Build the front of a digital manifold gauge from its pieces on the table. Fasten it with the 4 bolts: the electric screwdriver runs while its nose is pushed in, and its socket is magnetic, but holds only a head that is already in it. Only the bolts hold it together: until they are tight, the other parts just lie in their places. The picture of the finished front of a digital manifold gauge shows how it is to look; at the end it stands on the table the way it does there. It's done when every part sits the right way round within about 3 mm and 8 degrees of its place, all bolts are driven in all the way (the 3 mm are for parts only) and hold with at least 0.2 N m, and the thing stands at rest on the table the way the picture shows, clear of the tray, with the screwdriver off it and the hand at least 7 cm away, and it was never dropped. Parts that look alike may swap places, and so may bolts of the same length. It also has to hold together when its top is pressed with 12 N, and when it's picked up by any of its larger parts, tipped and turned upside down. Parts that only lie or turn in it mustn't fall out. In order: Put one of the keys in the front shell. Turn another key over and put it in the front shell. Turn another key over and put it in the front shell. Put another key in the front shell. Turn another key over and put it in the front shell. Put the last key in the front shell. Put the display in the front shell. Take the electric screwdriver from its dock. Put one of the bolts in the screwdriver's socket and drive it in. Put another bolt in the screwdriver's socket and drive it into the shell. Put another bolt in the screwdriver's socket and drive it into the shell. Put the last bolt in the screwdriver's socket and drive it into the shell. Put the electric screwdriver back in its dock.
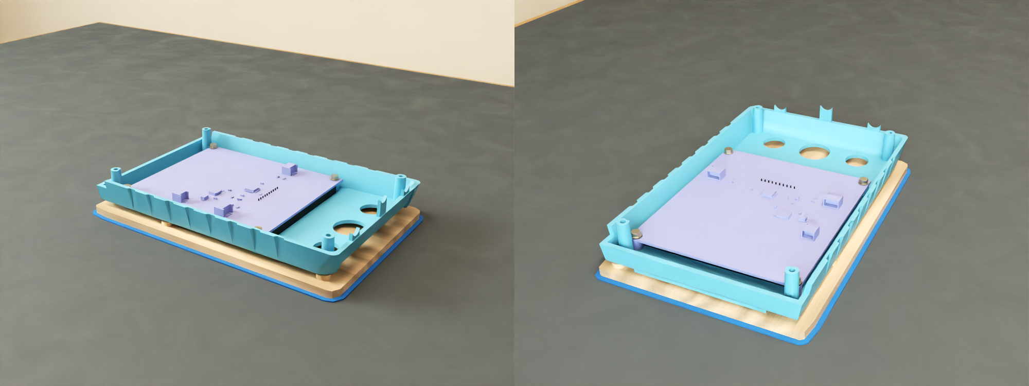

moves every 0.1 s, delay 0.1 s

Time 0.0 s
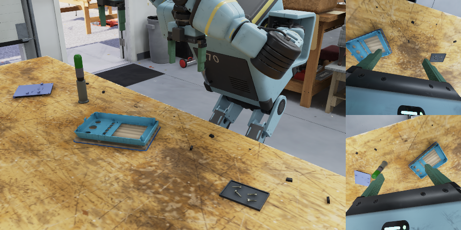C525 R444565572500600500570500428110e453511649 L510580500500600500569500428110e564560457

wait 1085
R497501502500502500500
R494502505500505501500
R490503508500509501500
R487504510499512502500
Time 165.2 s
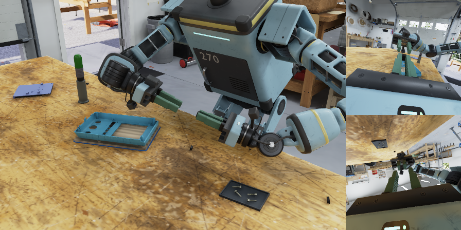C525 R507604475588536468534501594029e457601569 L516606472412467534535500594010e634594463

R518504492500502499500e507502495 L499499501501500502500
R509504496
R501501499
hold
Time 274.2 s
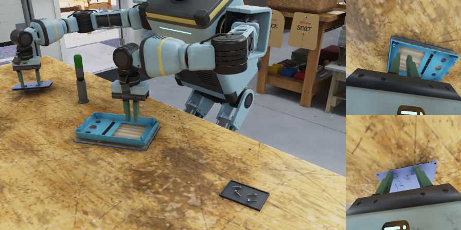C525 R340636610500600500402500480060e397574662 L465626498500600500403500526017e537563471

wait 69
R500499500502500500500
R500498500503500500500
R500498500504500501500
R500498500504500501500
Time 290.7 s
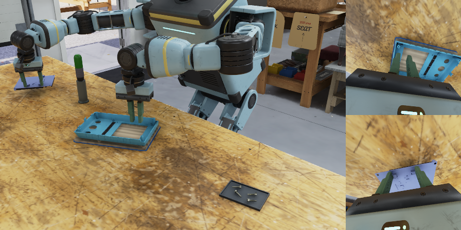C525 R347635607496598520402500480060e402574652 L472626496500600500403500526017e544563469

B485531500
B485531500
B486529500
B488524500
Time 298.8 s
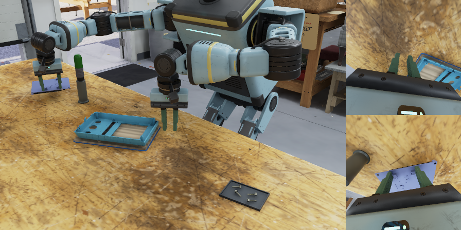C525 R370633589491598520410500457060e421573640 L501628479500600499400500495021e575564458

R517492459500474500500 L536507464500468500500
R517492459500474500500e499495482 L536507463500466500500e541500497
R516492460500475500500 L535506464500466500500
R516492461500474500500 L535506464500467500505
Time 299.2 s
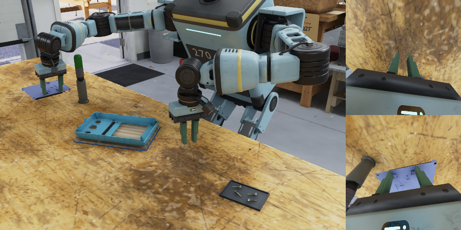C525 R378629571485598514433500426060e420572632 L516630463500600500415500448021e592565457

R517493463500474500500 L536508464500467500503
R518492464500474501500 L535507464500467500500
R520492467500474501500 L534507465500468500500
R523493470500474501500e500495488 L532508467500470500500
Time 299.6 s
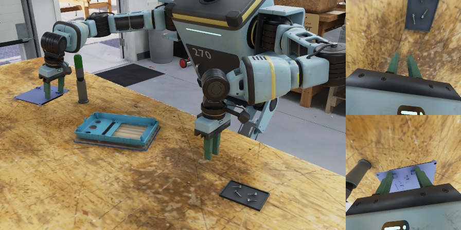C525 R384627557480598508463500407060e420572625 L530633449500600500445500417024e607567458

R526494473500474500500 L529510471500473500500e519500504
R530494476500474500500 L523514478500479499500
R533495479500474500500 L514516485500487500504
R536496483500474501500 L507517493500494500500
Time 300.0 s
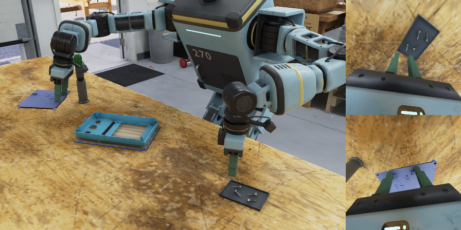C525 R398624545479598499507500400060e420571622 L541639437500600501480501402028e613568460

R539497486500474500500e500497499 L502513499499499500497
R541497488500474500500 L500506501
R542498489500474500500 L500501500500500500500
R543499489500474500500 L500500500
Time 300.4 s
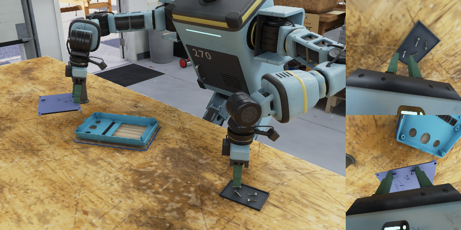C525 R416623539481598491545500411060e420571621 L542643437500600500481500402025e613569460

R543499490500474500500
R545500490500474500500e501499492
R546501491500474500500
R547501492500474500500
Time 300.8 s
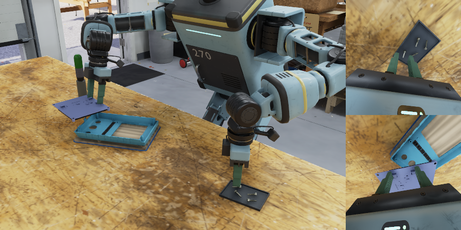C525 R435624535486598485576501436060e421571617 L542643437500600500481500402025e613569460

R546502493500475500500
R543504494499477500500
R538508495499479500500e503503488
R529513496500484500500
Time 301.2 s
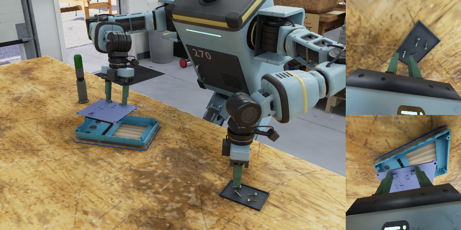C525 R454626532492598481594501466060e422573611 L542643437500600500481500402025e613569460

R519516497500490500500
R509517499
R502512500499499500500
R499506500
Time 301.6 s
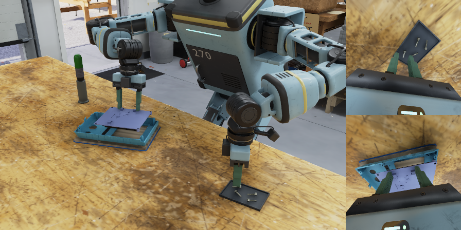C525 R459632531494598481597501475060e423576609 L542643437500600500481500402025e613569460

hold
R500499500499500500500
R500499500
hold
hold
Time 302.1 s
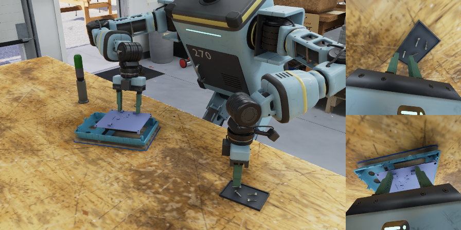C525 R459633531494598480597501475060e423576609 L542643437500600500481500402025e613569460

R500499500499500500500
hold
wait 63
R500502499
R500504499500500500500
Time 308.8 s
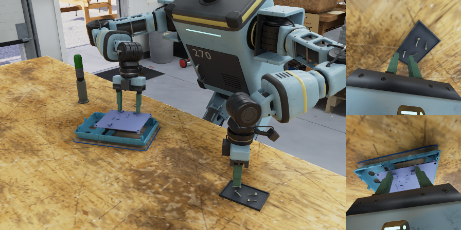C525 R459634531494598480597500475060e423577609 L542643437500600500481500402025e613569460

R500505500
R500504500
R500505500
R500505500
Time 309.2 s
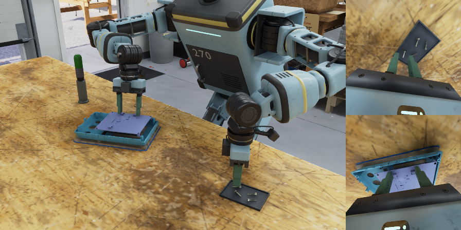C525 R459636531495598480597500475060e424578609 L542643437500600500481500402025e613569460

R500504500
R500503499
R501503499
R501504500
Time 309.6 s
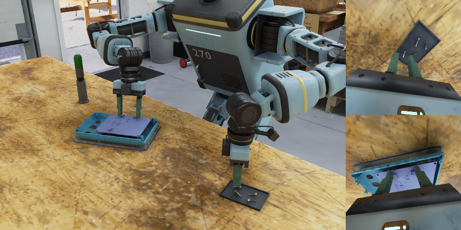C525 R459638531494598480597500475060e424579609 L542643437500600500481500402025e613569460

R501503500
R501503500
R501502500
R500503500
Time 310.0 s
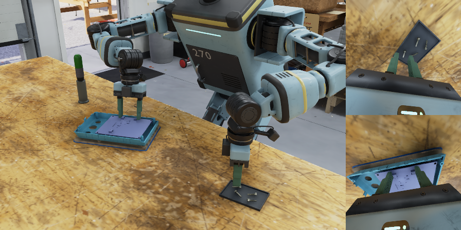C525 R459640531495598480597500475060e424580609 L542643437500600500481500402025e613569460

R500502500
R500499500
hold
hold
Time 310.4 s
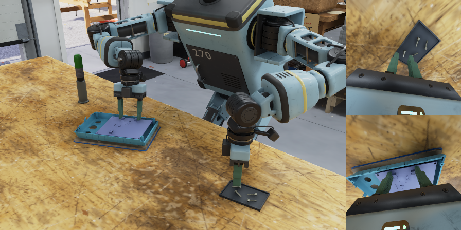C525 R459640531495598480597500475060e424580609 L542643437500600500481500402025e613569460

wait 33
R499500500
hold
hold
R500500499
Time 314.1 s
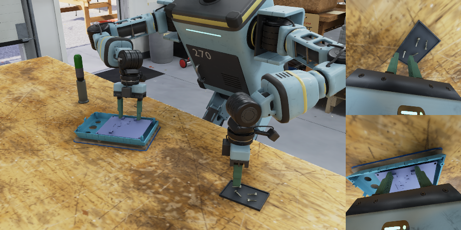C525 R459640531495598480597500476060e424580609 L542643437500600500481500402025e613569460

hold
R500500500
hold
R500500501
hold
hold
R499500500
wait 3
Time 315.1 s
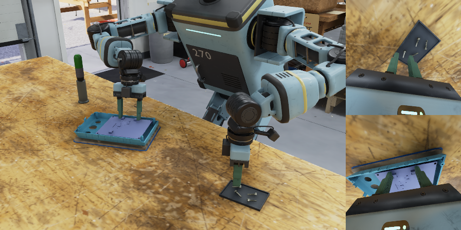C525 R459640531495598480597500476060e424581609 L542643437500600500481500402025e613569460

R500499499
hold
R500500500
R500501500
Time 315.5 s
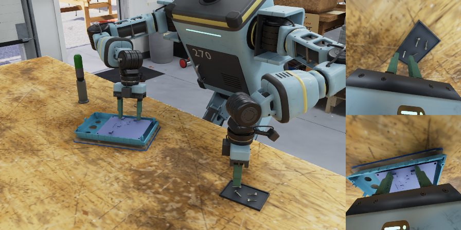C525 R459640531495598480597500476060e424581609 L542643437500600500481500402025e613569460

R500502500
R500502500
R500502500
R500502500
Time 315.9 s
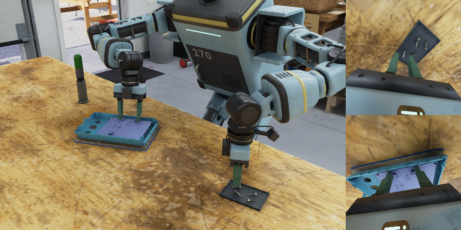C525 R459641531494598480597500476060e424581609 L542643437500600500481500402025e613569460

R500502500
R500502500
hold
hold
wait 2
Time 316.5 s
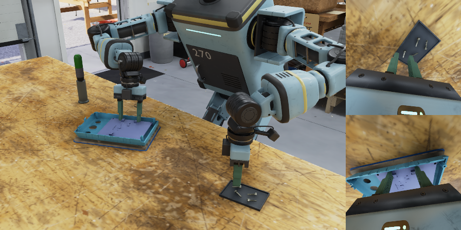C525 R459642531495598480597500475060e424582609 L542643437500600500481500402025e613569460

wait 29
R500502500500500500515
R500502500500500500512
hold
hold
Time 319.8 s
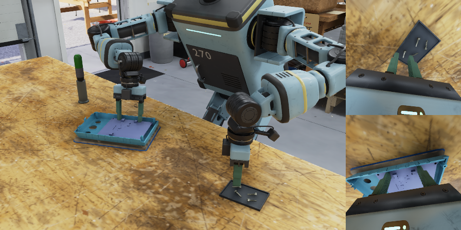C525 R459642531495598480597500475072e424582609 L542643437500600500481500402025e613569460

R500500499
R500490499
R499478500
R495470506
